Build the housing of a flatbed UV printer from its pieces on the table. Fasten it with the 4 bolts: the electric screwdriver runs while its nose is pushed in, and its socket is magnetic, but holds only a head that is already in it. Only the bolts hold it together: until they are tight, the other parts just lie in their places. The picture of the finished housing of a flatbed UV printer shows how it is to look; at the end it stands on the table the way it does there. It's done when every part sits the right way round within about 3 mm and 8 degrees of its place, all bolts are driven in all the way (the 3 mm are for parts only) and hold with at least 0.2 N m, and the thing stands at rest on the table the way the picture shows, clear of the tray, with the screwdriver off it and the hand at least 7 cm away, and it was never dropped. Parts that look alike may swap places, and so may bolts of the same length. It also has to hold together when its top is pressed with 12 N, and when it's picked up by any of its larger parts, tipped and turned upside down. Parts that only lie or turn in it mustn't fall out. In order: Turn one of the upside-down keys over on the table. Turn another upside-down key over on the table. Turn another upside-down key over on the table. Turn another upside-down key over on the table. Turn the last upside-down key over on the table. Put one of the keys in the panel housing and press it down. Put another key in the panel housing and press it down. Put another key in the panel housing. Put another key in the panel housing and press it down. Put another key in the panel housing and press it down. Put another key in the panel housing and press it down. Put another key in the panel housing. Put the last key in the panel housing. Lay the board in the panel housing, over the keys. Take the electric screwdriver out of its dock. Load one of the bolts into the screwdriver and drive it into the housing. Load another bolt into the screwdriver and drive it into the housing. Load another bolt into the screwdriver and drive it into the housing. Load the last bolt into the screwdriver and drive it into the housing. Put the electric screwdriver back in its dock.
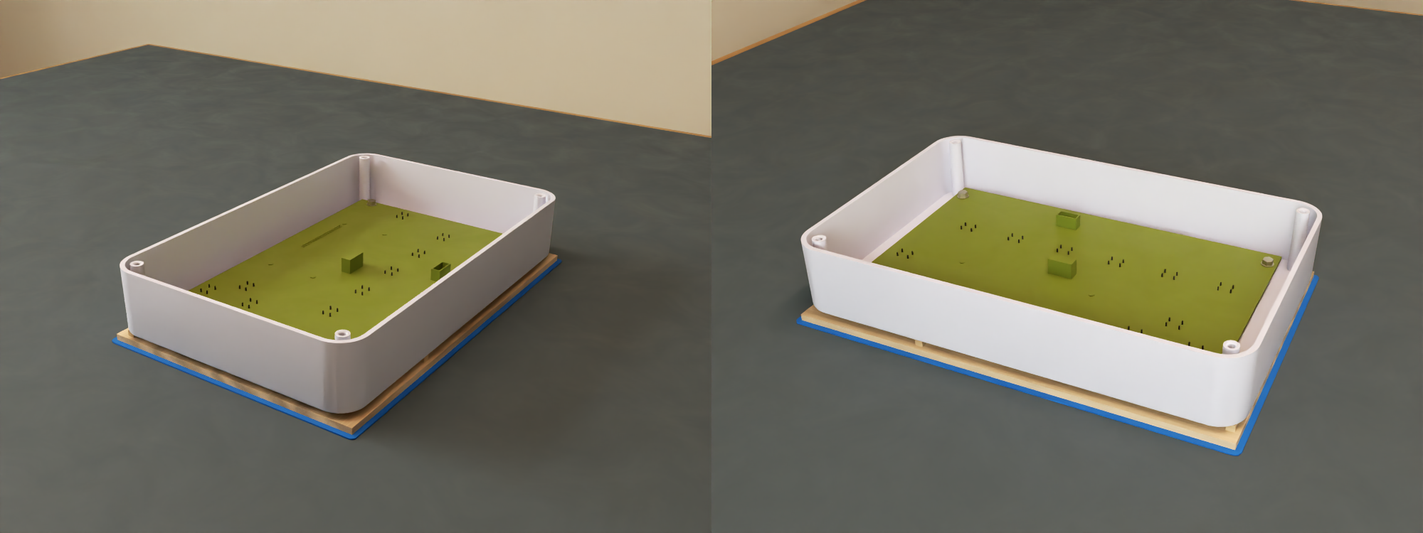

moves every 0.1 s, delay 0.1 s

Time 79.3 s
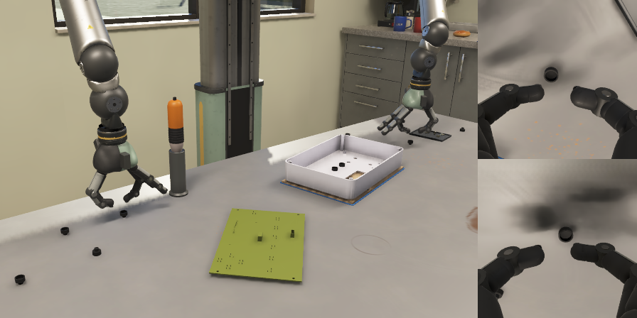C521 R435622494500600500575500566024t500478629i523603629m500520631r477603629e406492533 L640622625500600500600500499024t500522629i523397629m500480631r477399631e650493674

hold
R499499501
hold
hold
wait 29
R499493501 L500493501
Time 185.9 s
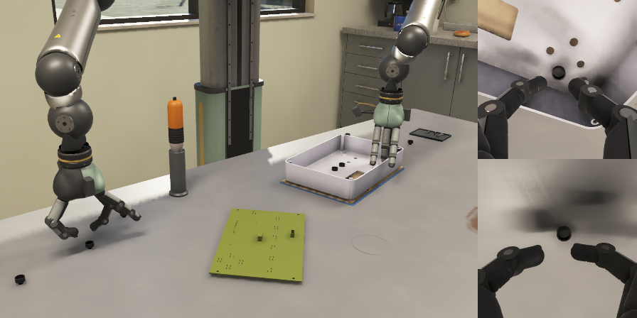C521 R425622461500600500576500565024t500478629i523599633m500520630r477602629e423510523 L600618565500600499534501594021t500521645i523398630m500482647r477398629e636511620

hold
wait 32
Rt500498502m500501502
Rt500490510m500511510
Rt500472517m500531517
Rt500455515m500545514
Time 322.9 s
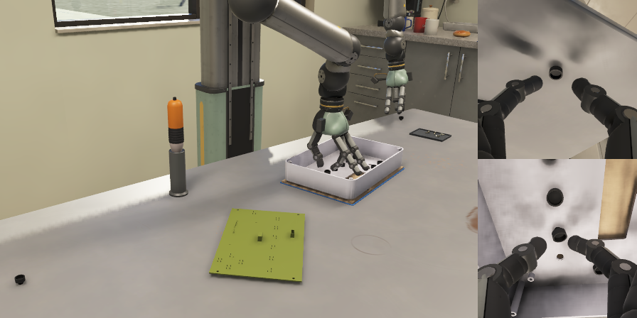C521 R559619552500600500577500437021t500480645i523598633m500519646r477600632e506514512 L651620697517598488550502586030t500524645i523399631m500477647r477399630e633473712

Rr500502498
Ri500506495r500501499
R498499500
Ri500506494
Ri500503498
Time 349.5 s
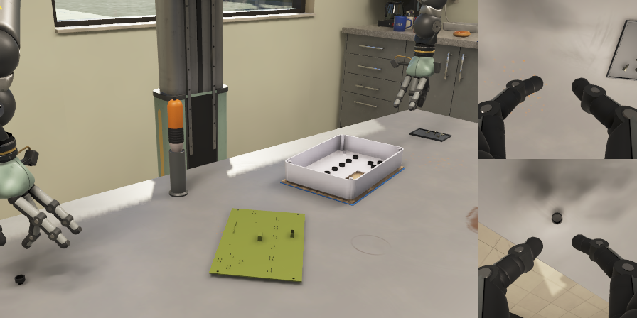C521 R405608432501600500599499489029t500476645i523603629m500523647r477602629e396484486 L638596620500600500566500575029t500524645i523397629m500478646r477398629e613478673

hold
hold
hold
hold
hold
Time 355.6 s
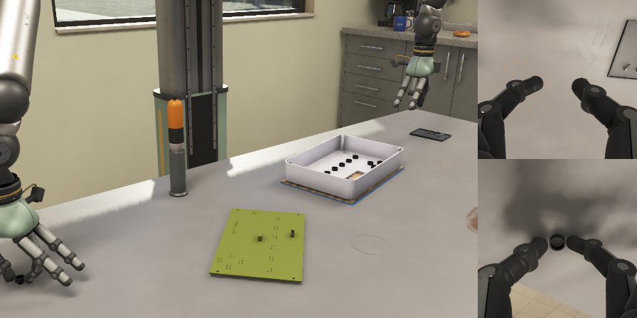C521 R405626432502600500599498484016t500482645i523603629m500516647r477603629e406497484 L637596619500600500566500575029t500524645i523397629m500478646r477398629e613478673

Rt500501499m500498499
Rt500503499i500498502m500494498r500498502
Ri500496503r500496503
Rt500504499i500495504m500494498r500495504
Ri500496503r500496503
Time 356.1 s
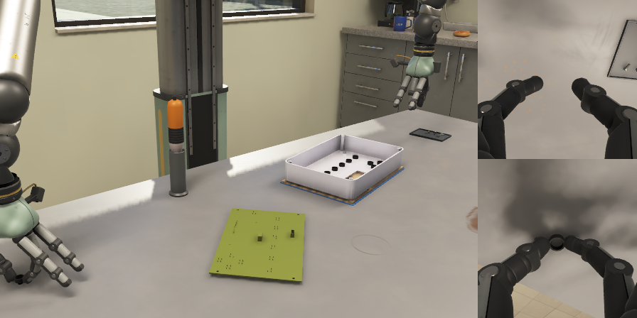C521 R405626432502600500599498484013t500483645i523598633m500514647r477598633e406497484 L637596619500600500566500575029t500524645i523397629m500478646r477398629e613478673

Ri500494505r500494504
Ri500494505r500494504
Ri500495503r500495504
Ri500499500
Ri500500499
R500491501i500499501
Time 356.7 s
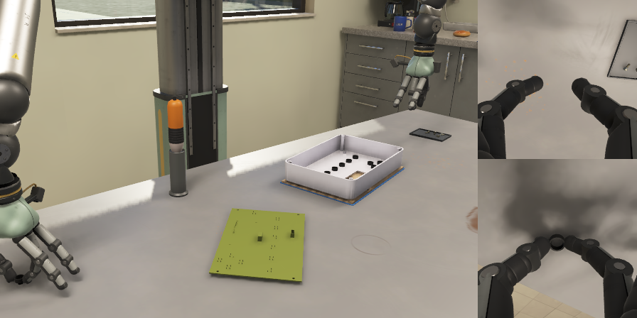C521 R405626432502600500599498484013t500484645i523592637m500514647r477592638e406497484 L637596619500600500566500575029t500524645i523397629m500478646r477398629e613478673

R501481502
R510477509
R522479518
R533485525
R538491529
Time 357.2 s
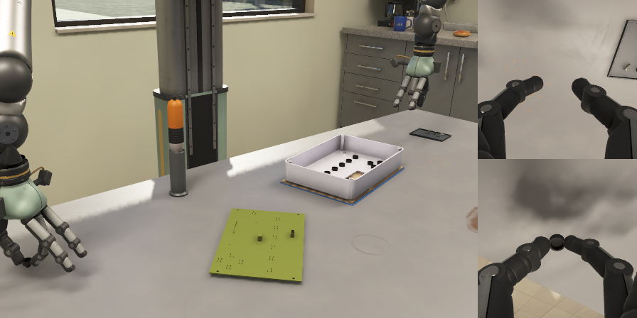C521 R410618436502600500599498484013t500484645i523591638m500514647r477591638e399488486 L637595619500600500566500575029t500524645i523397629m500478646r477398629e613478673

R540495531500499501500e498492500
R540496531
R540496532
R539495532
R540495532501499499500
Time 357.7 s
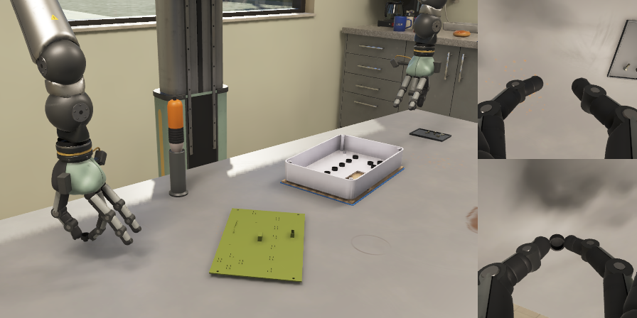C521 R431615452501600499599499485013t500484645i523591638m500514647r477591638e396485486 L638596619500600500566500575029t500524645i523397629m500478646r477398629e613478673

R539496532
R539497532500499500500
R540496532e519505490
R539496532
R539495532501499500500
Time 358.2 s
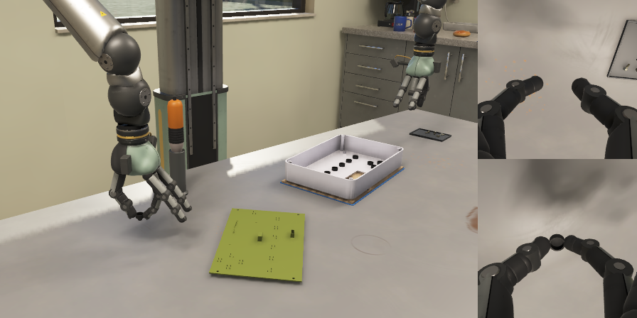C521 R456612471501600500599499486013t500484645i523591638m500514647r477591638e404488482 L637595619500600500566500575029t500524645i523397629m500478646r477398629e613477673

R539496532
R539495531e531510488
R539496531500499500500
R541496532
R540496532
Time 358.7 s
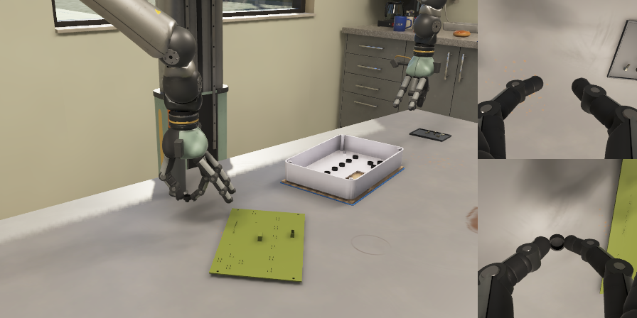C521 R476610486501600500599499488013t500484645i523591638m500514647r477591638e417492477 L637596619500600500566500575029t500524645i523397629m500478646r477398629e613478674

R539496531e544511494
R540496531500499500500
R540495532
R539496532
R539496531500499500500e551510505
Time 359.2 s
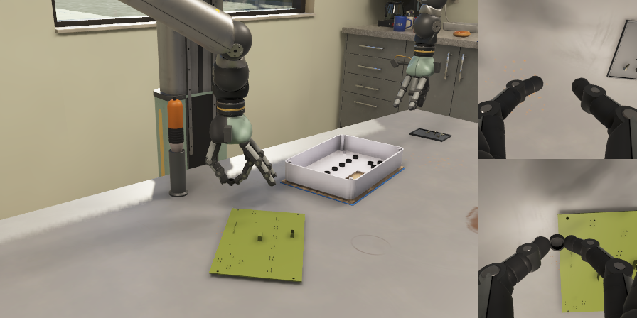C521 R501608505501600500599500489013t500484645i523591638m500514647r477591638e445501475 L638596619500600500566500575029t500524645i523397629m500478646r477398629e613478673

R540496531
R539496531
R537496531
R537495531500499500500e548506517
R537495531
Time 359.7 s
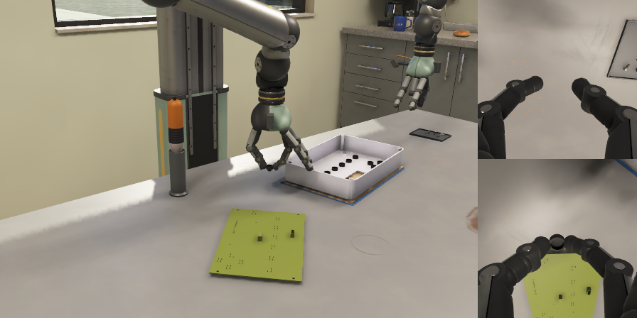C521 R523606522500600500599500490013t500484645i523591638m500514647r477591638e472505482 L638596619500600500566500575029t500524645i523397629m500478646r477398629e613478674

R539496531500499500500e549499522
R539496531e551492524
R540495531
R536496529500499500500
R532498527
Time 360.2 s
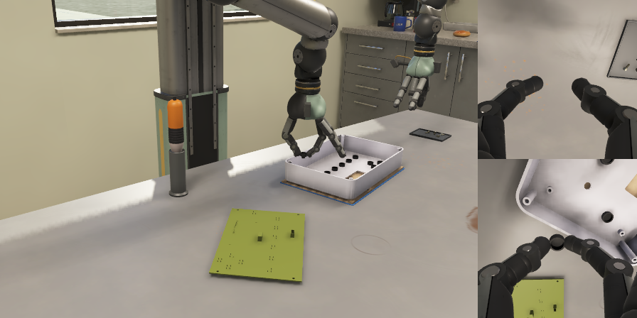C521 R545604539499600500600501491013t500484645i523591638m500514647r477591638e497505495 L638596620500600500566500575029t500524645i523397629m500478646r477398629e613478674

R521504518
R508511507e510503512
R501509501
hold
hold
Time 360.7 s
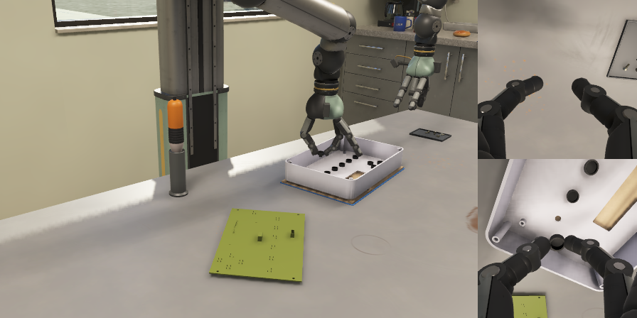C521 R553608545499600500600501492013t500484645i523591638m500514647r477591638e503506501 L638596619500600500566500575029t500524645i523397629m500478646r477398629e613478674

hold
hold
hold
hold
R499500500
R499505500
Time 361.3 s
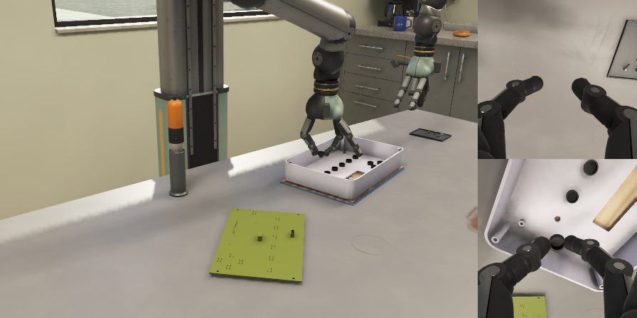C521 R553608545500600500600500492013t500484645i523591638m500514647r477591638e503506501 L638596620500600500566500575029t500524645i523397629m500478646r477398629e613478674

R498512500
R498517500
R498521500
R499519499
R499515499
